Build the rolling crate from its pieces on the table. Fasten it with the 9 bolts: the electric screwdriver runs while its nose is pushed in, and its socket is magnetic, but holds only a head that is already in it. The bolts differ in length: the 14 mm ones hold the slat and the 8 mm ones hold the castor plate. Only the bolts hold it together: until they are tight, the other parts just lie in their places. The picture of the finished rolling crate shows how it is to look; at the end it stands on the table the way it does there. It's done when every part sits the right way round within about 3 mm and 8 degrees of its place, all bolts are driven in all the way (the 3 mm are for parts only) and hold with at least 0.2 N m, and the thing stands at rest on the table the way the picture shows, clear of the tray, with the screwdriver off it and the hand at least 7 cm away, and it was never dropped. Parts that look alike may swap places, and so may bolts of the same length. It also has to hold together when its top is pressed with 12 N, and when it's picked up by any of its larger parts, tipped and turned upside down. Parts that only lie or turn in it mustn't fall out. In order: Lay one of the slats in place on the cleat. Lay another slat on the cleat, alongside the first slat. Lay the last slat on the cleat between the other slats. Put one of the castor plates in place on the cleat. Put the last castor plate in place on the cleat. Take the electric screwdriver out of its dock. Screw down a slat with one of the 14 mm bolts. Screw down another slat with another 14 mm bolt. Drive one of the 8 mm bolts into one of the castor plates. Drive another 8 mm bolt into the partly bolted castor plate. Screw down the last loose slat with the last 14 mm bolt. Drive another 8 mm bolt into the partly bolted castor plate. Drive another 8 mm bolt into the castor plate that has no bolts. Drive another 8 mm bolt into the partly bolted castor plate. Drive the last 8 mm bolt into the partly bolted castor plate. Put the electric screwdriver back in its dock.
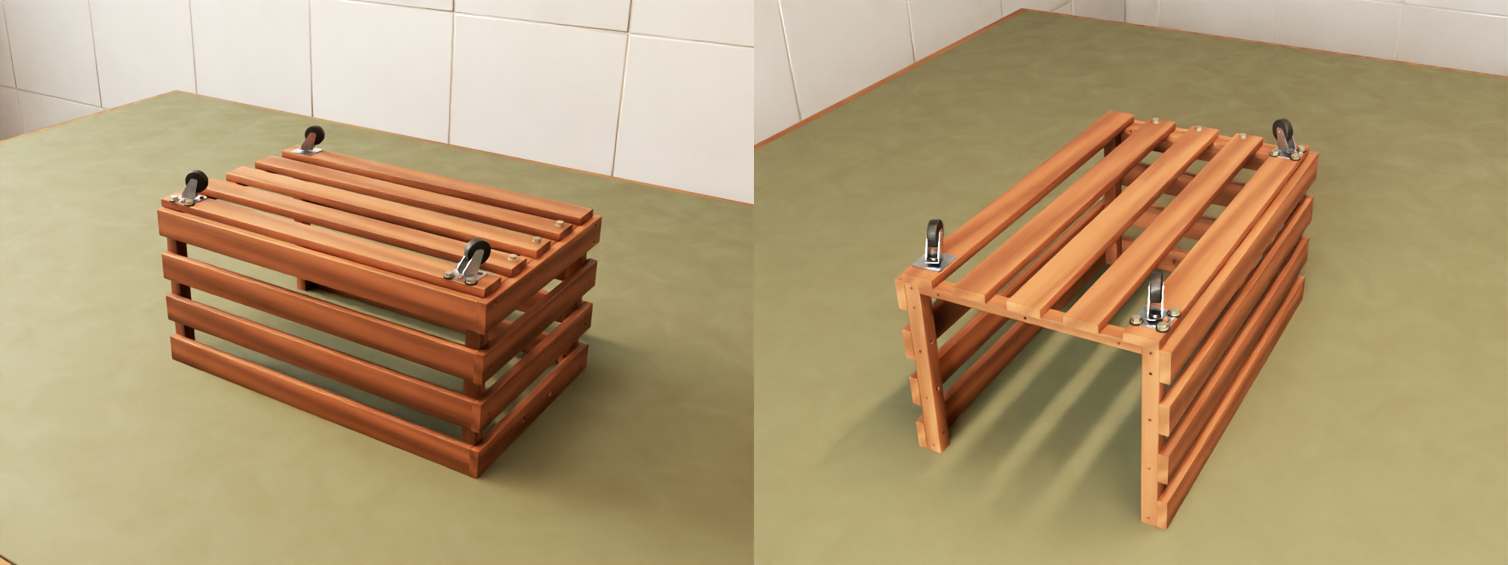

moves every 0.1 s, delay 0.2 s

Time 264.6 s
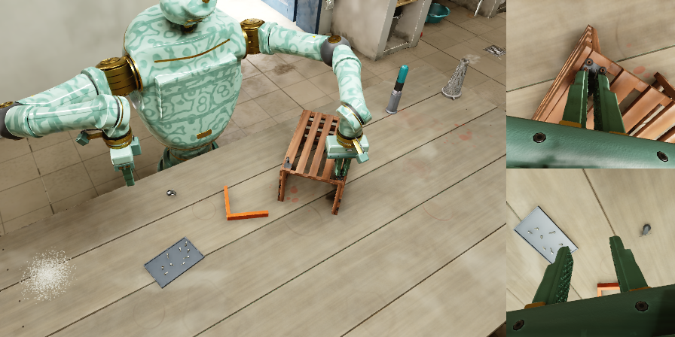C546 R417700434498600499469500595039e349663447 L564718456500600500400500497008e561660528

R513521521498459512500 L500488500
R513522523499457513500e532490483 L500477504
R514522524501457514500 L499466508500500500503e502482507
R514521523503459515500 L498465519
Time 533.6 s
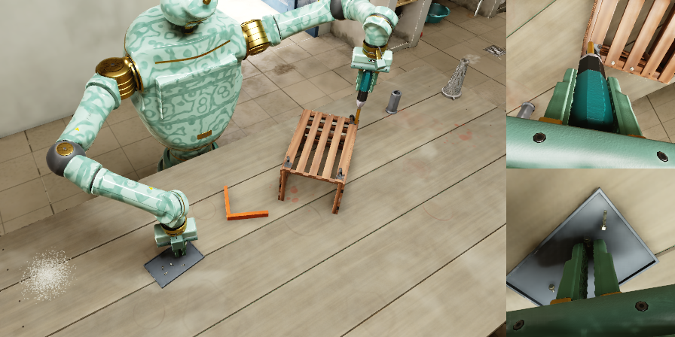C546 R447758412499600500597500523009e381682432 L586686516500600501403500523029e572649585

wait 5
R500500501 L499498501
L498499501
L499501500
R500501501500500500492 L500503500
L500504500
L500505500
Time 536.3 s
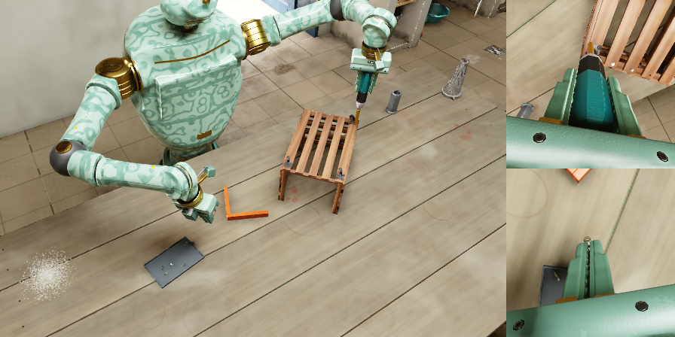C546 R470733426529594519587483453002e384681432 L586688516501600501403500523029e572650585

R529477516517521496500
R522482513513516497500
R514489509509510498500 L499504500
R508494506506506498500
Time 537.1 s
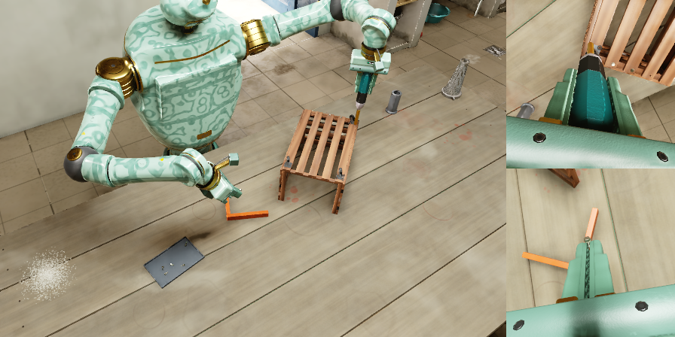C546 R489719436551580532553500415002e390686432 L586688516501600501403501523029e572650585

hold
hold
L500504500
hold
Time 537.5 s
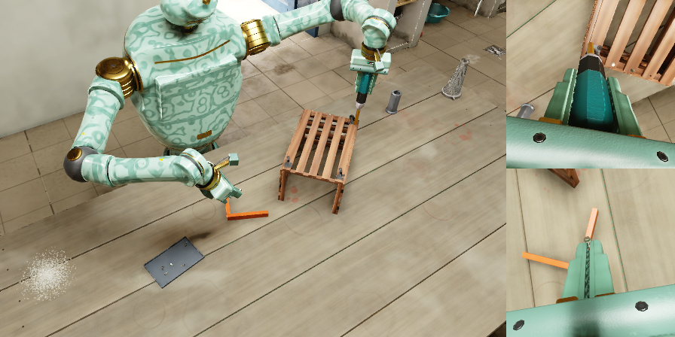C546 R489719436551580532553500415002e390686432 L586688516501600501403501523029e572650585

hold
L500504501
hold
hold
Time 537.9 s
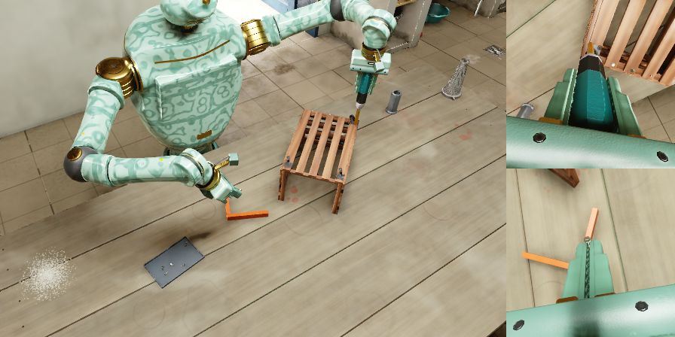C546 R489719436551580532553500415002e390686432 L586688516501600501403500523029e572650585

hold
hold
hold
hold
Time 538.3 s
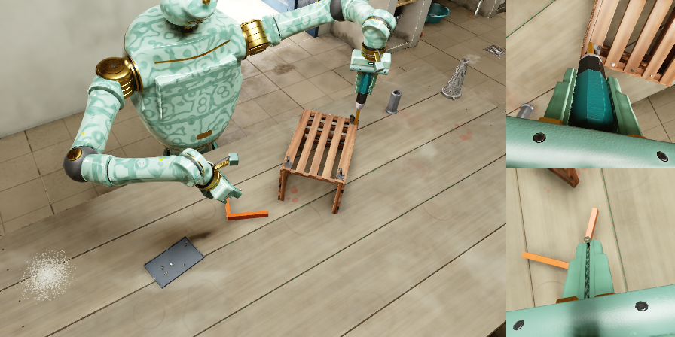C546 R489719436551580532553500415002e390686432 L586688516501600501403500523029e572650585

hold
hold
hold
hold
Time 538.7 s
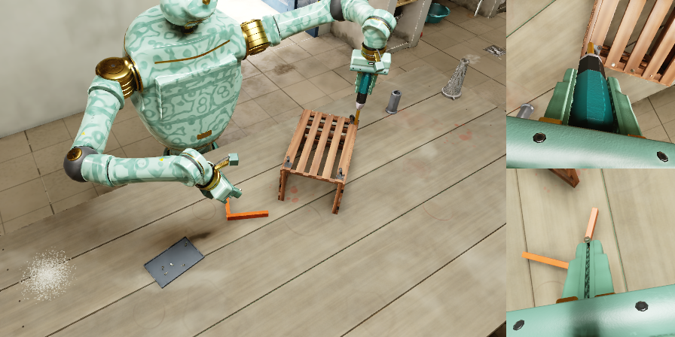C546 R489719436551580532553500415002e390686432 L586688516501600501403500523029e572650585

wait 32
L502501501499500502500
L504499502499500504500
L508500503498500508500
L512502505497500511500
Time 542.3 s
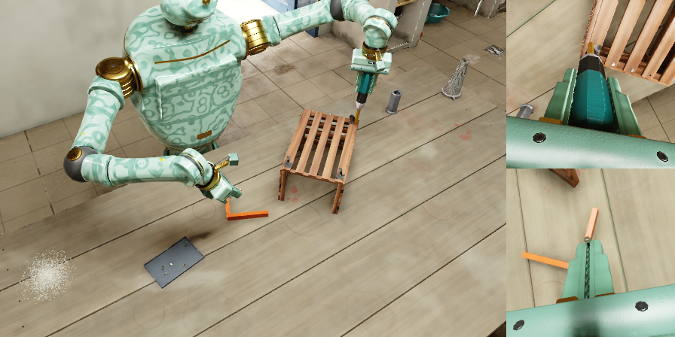C546 R489719436551580532553500415002e390686432 L586688516499600500403499523029e572650585

L515503506496500513500
L515503507496500513500
L514504506496500512500
L513504504497500511500
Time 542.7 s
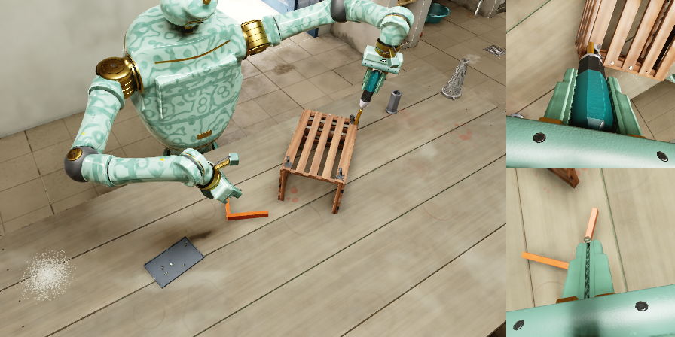C546 R489719436551580531553500415002e390686431 L592688518483598495404484523029e573652585

L510503503498500509500
L507502502498500507500
L503500501
L501498501499500502500
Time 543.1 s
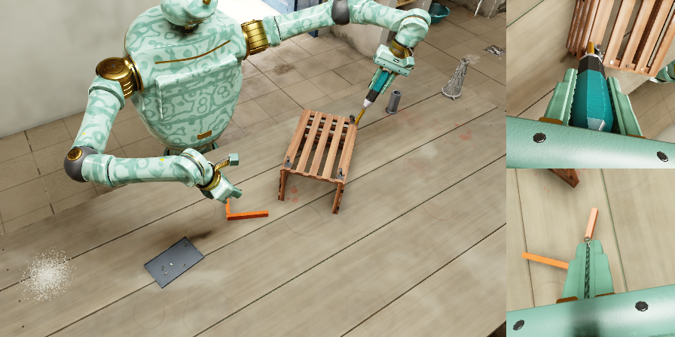C546 R489720436551580531553500415002e390686432 L597689520468594491408470524029e573653583

L500495501
L500492501
L500488501
L499485500
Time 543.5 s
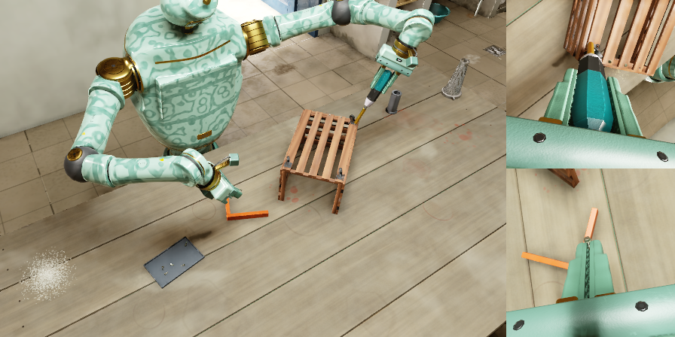C546 R489720436551580532553500415002e390686431 L598688520465593490408468524029e573652582

L491480492499500501500
L481476484498500502500
L470480476497500503500
L462487470497500503500
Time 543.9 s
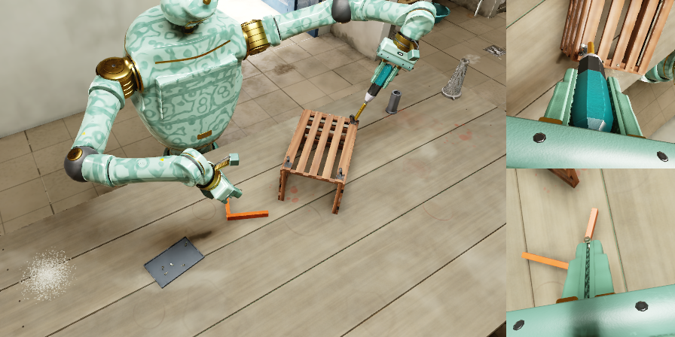C546 R489720436551580532553500415002e390686432 L596682518464593489409468525029e573650580

L458491467496499504500
L457491467496499504500
L457490468496500505500e500499489
Re501502499 L458490468495500504500
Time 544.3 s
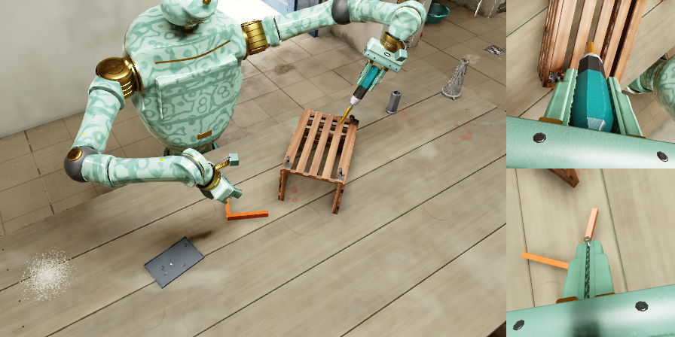C546 R489720436551580532553500415002e390686432 L580677505460590484410465525029e573649577

L458492468495499504500e499500485
L459496467496499505500
L459496466496499505500
L458499467495500504500
